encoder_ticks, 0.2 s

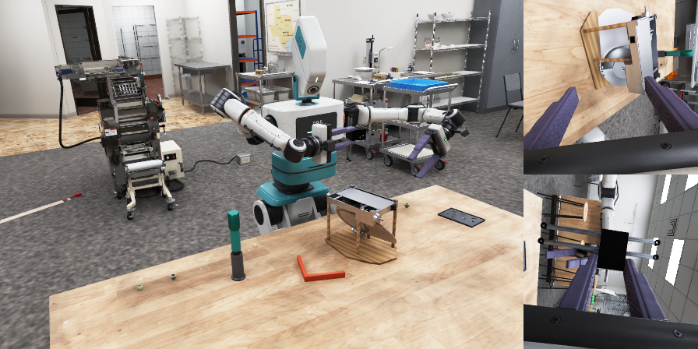R joints -44 140 29 99 -136 -70 -30, 426 -49 394, -17 99 -1, 0 1 100, 38. L joints 82 68 -75 91 -43 73 23, 483 221 242, 7 -81 -58, 6 -58 81, 95. Torso joints 302. Base. Camera 1533 -942 768, -85 41 -34, 45 89 -5
1544,3645,2374,3177,502,1247,1706,38,2985,2826,1192,3081,1554,2883,2314,95,302,0,0,2048

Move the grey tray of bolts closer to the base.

1544,3645,2375,3177,503,1246,1705,28,3021,2798,1166,3023,1438,2957,2332,99,302,0,0,2048
